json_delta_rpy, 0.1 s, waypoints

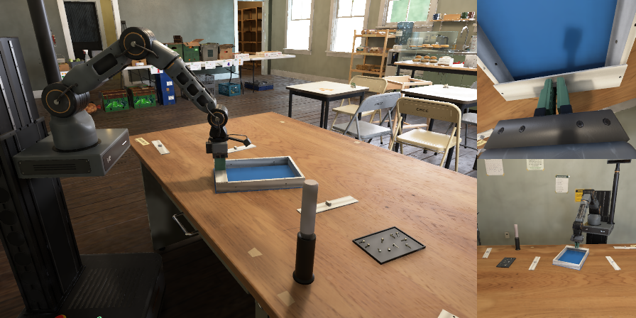R 564 -11 55, 0 0 -100, 8 -100 0, 7. Base. Camera 612 -1064 514, 2 93 -38, 100 -3 -2

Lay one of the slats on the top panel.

{"arm": {"position": {"x": 0.1, "y": 0.0, "z": -1.9}, "rotation": {"roll": 0.0, "pitch": 0.0, "yaw": 0.3}, "grip": 0.27}}
